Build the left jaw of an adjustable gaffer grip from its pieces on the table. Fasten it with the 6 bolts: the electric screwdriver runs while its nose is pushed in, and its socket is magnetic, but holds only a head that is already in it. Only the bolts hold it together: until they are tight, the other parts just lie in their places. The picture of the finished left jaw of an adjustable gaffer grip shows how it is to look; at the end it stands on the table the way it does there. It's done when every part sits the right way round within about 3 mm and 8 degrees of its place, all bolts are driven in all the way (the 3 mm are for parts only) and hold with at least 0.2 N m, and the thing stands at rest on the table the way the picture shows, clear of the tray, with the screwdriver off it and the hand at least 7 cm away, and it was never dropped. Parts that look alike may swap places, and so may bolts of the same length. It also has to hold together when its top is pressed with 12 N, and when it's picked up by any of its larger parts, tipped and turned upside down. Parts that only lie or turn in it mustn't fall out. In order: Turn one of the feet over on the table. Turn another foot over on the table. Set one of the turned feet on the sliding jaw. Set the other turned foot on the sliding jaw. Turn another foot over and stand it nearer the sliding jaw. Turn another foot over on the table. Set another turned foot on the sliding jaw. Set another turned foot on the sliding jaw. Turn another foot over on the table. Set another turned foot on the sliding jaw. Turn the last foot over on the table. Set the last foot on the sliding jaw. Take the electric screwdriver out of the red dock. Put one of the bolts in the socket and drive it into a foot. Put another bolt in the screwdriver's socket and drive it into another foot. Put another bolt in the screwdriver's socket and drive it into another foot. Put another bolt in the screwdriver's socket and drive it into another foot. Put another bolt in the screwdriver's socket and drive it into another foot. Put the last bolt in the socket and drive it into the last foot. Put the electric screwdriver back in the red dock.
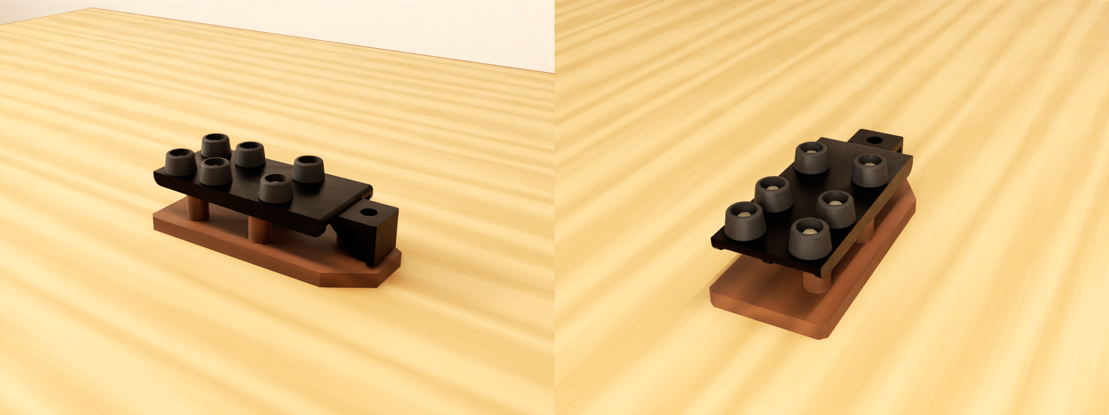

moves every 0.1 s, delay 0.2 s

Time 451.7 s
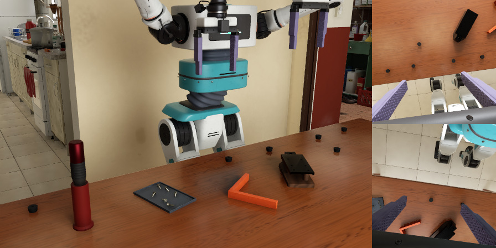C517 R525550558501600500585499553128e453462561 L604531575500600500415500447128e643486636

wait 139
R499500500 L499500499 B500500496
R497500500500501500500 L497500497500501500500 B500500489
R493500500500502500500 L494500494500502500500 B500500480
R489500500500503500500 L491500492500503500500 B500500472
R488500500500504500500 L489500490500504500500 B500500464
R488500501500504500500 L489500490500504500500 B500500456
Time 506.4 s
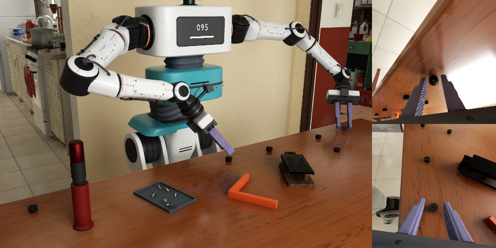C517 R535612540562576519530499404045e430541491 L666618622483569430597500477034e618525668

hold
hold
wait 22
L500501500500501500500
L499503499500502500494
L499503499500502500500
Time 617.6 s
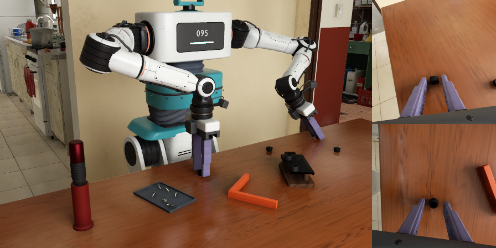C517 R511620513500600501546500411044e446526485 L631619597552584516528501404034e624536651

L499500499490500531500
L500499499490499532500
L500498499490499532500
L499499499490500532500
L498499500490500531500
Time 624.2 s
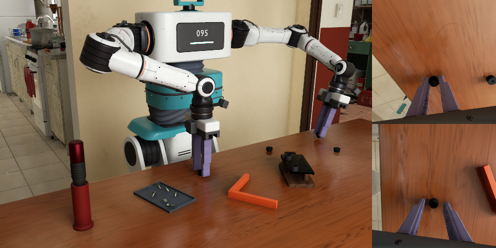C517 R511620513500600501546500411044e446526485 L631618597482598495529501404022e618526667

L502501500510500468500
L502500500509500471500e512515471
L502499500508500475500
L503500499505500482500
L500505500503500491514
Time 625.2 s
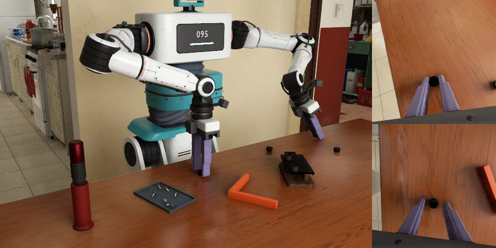C517 R511620513500600501546500411044e446526485 L631619597549586515529500404026e624535652

hold
hold
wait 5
L500500500499500503510
L500500501497500511500
L500500501495500519500
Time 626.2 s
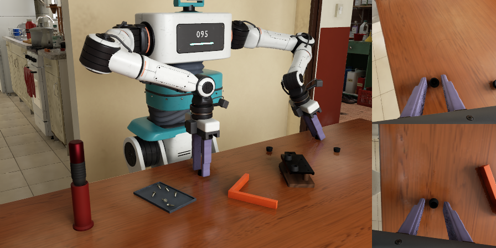C517 R511620513500600501546500411044e446526485 L631620597547587515529500404034e624535653

L499500500492500526500
L499500499491500528500
L500499498492500523500
L500499499494500516500
L500499500
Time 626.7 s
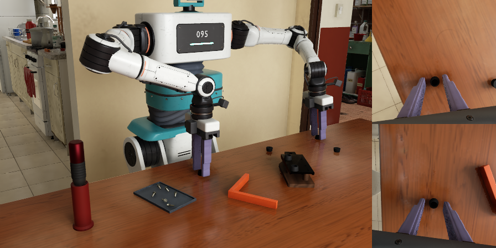C517 R511620513500600501546500411044e446526485 L631619597507600503529501404044e619527666

hold
L499500500500500500500
hold
hold
hold
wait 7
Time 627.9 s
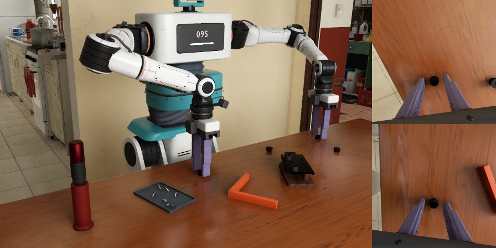C517 R511620513500600501546500411044e446526485 L631619597500600500529500404044e619527667

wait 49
R500502501
R501505502500501499494
hold
hold
R500500500
hold
R500500500500500500494
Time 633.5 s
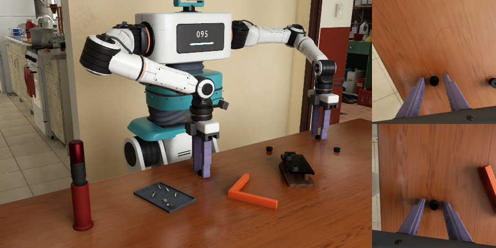C517 R512621513501600501545500411038e446527485 L631619597500600500529500404044e619527667

hold
R500500500500500500494
hold
R500500500500500500494
hold
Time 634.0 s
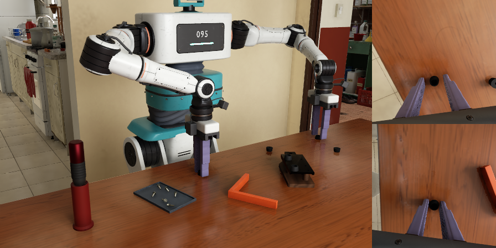C517 R512621513501600501545500411026e446527485 L631619597500600500529500404044e619527667

R500500500500500500494
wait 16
R500494500
R501486500499499500500
R507477499499496501500
R516471498500492501500
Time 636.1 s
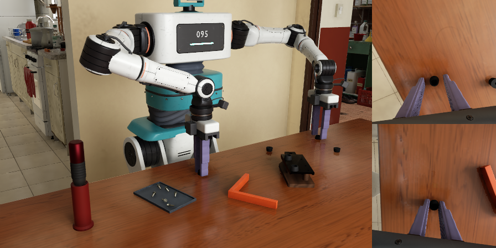C517 R512619513501600500545500411022e446526485 L631619597500600500529500404044e619527667

R531475496501487500500
R542485494500482500500e537490502
R548491493500479500500 Le500499500
R548492494500478500500
R548492493500478499500
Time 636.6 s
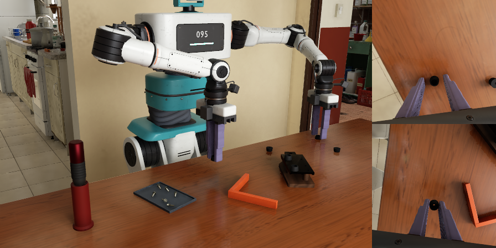C517 R527608511500600500565500424022e461520486 L631619597500600500529500404044e618527667

R548495493499478499500
R548494493499478499500
R548493494500478499500
R548492494500479499500
R547493493499479499500
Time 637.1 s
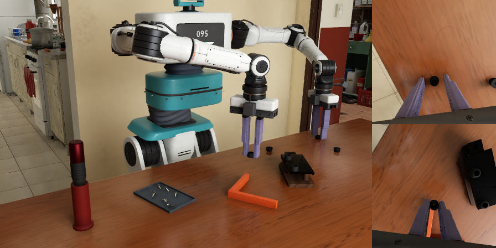C517 R553604507500600501590500457022e484521493 L631619597500600500529500404044e619527667

R543496494499480499500
R537499495499482499500
R525505496499489499500
R512511497499495499500
R503510498
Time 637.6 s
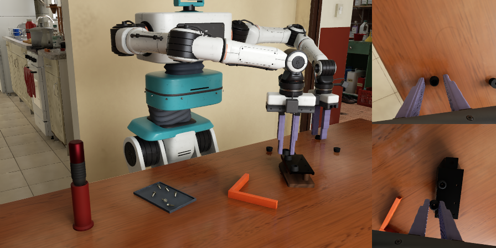C517 R576601505500600501600500492022e502524505 L631619597500600500529500404044e619527667

hold
hold
hold
hold
hold
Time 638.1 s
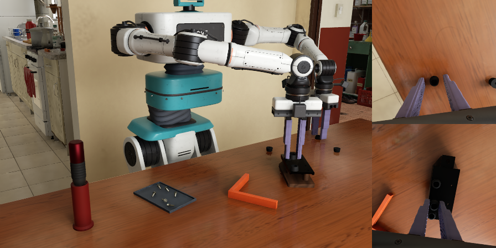C517 R578604504501600500600499494022e503525506 L631619597500600500529500404044e619527667

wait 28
R500502499
R499507498 L499503499
R499511498 L499505499500499501500
R499512498 L499504499
R500511500 L500501500500500500500
R500506500 L500500500
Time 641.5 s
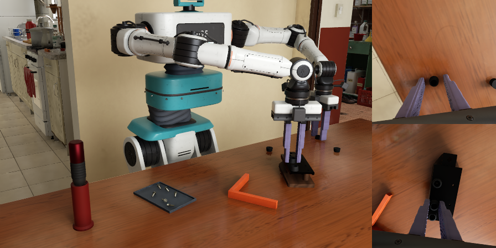C517 R578608503501600500600499494022e503527506 L631621596499600500529501404044e619527666

hold
R500500500500500500515 L500500500500500500494
R500500500500500500508
hold
hold
hold
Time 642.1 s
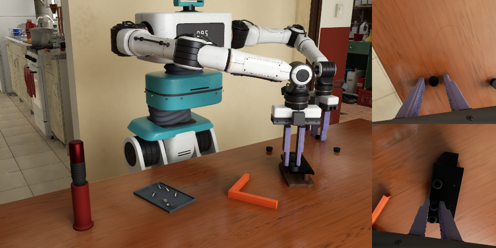C517 R578610503501600500600499494034e503528506 L631621596499600500529501404044e619527666

hold
L500500500500500500494
hold
L500500500500500500494
hold
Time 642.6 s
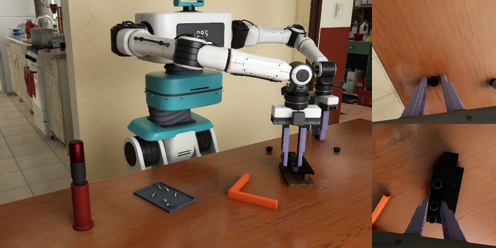C517 R578610503501600500600499494030e503528506 L631621597499600500529501404032e619527666

L500500500500500500494
hold
L500500500500500500494
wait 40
R500495499 L500494500
R499486499500500500494 L500485499
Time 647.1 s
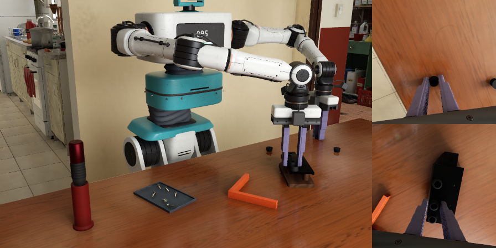C517 R578610503501600500600499494030e503528506 L631621597499600500529500404022e619527666

R489479497500502500500 L496477491500497500500
R475478493500505500500 L491472481500493500500
R461484489500507500494 L486476468500490500500
R452492487501508500500 L482486457500486500500
R449497486501509501494 L480493451500484500500
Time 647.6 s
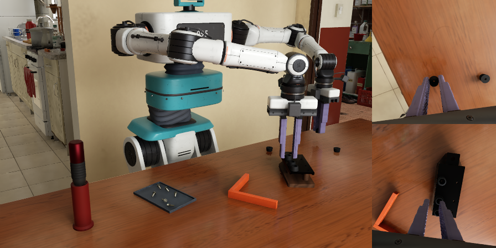C517 R570601501501600500599499490018e492522497 L628610591500600500536500407022e621527662

R448499485501509501500 L480495451500484500500
R448499485500509501500 L480495452500483500500
R447500485500509501500 L480495451499483500500e506505450
R447499486501509501500 L479495450499484500500
R447498486501509501500 L479496451500484500500
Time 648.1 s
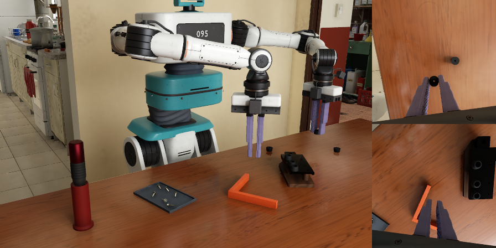C517 R542599493501600499596498473012e464519486 L617606564499600500563501422022e627533636

R447499485501510501500 L479496451499483499500
R448499485500510501500 L479495452499483499500
R448498486500509501500e450497507 L479495451499483500500
R448498486501509501500 L480496451499484500500e484500451
R448498485501509501500e451501513 L480496451499484500500
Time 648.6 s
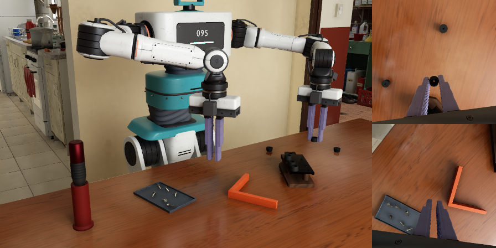C517 R513598486501600499590499456012e435517487 L605603538499600500584501446022e623536607

R449499484500509501500 L479494450499483499500
R451500486500509501500 L479496451499483499500
R456498488500508500500 L480495451499484500500
R467502491500505501500 L481497454499485500500
R482508495500503501500 L483498457499486499500
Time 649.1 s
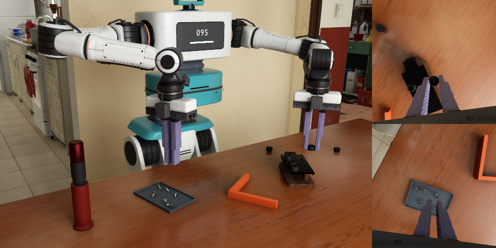C517 R486597478501600500581499442012e410519496 L593601511499600500597501475022e608534581

R492509498 L489504468499490499500
R498505499 L495511484499495499500
L500512495
hold
hold
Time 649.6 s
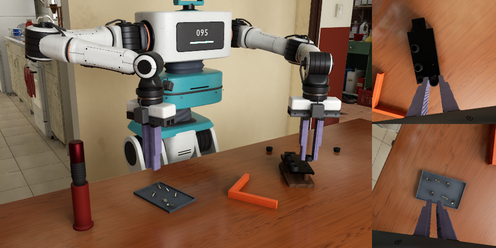C517 R478600476501600500579499438012e407520499 L586603494500600500600500493022e595534569

hold
hold
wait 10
L500502500
L501508501
L502513501
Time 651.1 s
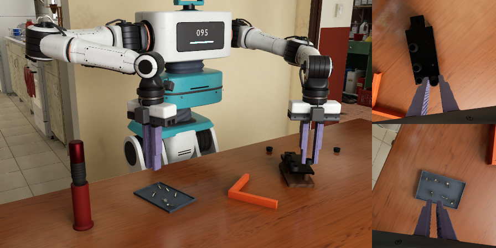C517 R478600476501600500579499438012e407520498 L587604494500600500600500493022e595534569

L502513501
L500510501
hold
L500501499500499500515
L500501500500499500508
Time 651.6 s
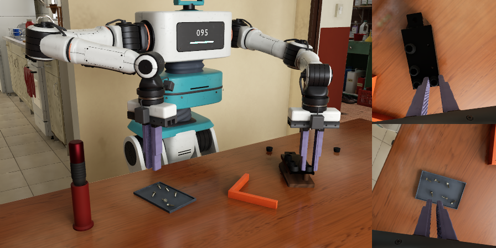C517 R478600476501600500579499438012e407520498 L587609495500600500600500493022e595537569

hold
hold
hold
hold
hold
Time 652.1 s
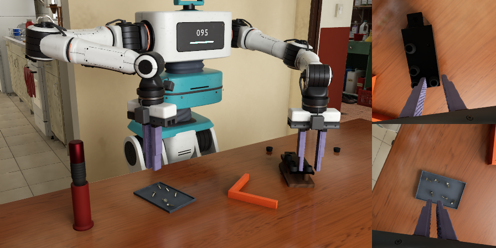C517 R478600476501600500579499438012e407520498 L587610495500600500600500494030e595537569

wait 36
L500493500
L501485501499501501514
L507482510496505501500
L516485522494509501500
L523492531491512501500
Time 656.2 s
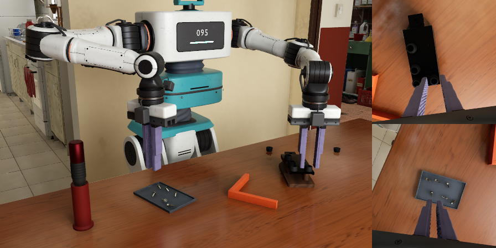C517 R478600476501600500579499438012e407520498 L587605495499600498600501492030e600535573

L526500537490515502500
L527505540490516504500
L527506540489516505500
L528506539489517505500
L527505539490517505500
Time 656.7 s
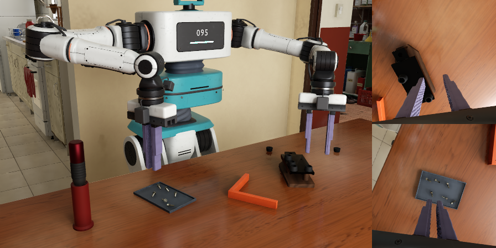C517 R478600476501600500579499438012e407520498 L601603514493598481594500467044e621538604

L527504538490516506500
L527504538491516507500
L528504539491516507500
L528504540491516508500
L527505540492517508500
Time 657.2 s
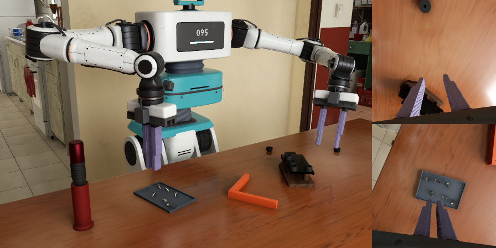C517 R478600476501600500579499438012e407520498 L616606535474591467580501440044e626539634

L527505539492517508500
L526505537493516508500
L523506533494514508500
L515508522496510506500
L506511511498505503500
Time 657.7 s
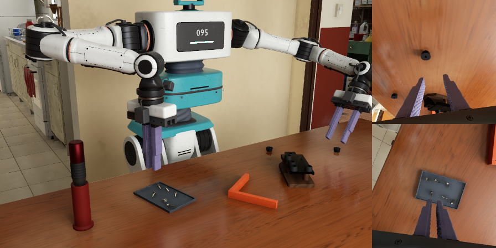C517 R478600476501600500579499438012e407520498 L631608556451579465558500419044e624541642

L502509504
hold
hold
hold
hold
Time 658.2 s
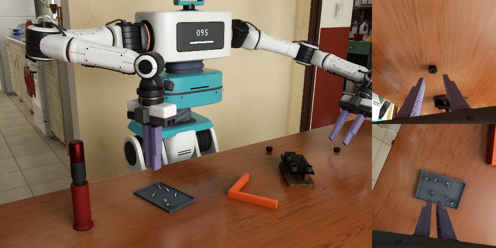C517 R478600476501600500579499438012e407520498 L634612561445576466553500415044e624543640

hold
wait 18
L500503500
L500507500500501500500
L500511500
L500512501
